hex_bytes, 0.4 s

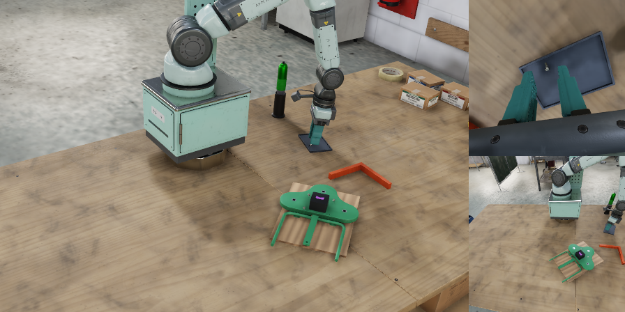R 309 939 1676, -9 100 0, -2 0 100, 29. Camera 1736, 3 52 85, 100 -5 0

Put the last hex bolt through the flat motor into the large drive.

7FA7F87C681FB91759AFA
